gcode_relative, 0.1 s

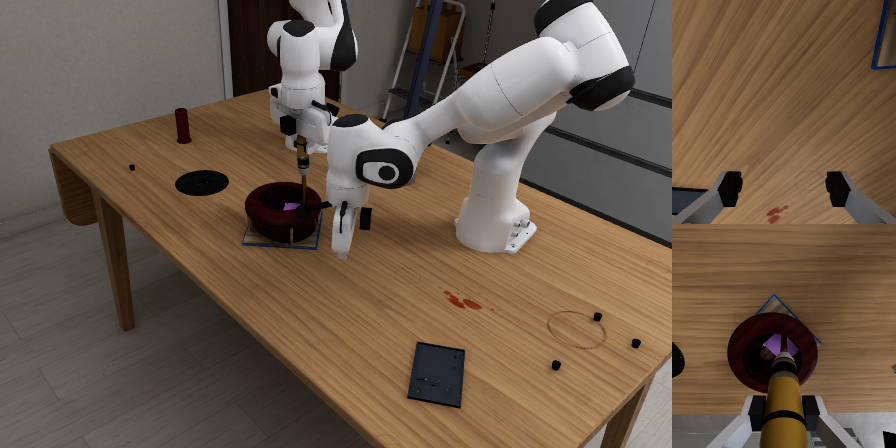R 385 25 227, -2 1 -100, 0 100 1, 30. L 467 276 114, 0 0 -100, -76 -66 0, 71. Camera 1236 1090 859, -57 -63 -53, -75 66 3

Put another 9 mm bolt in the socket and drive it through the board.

T1 G91 G1 X-0.3 Y-1.0 Z0.0 A0.0 B0.0 C0.0 S0.0
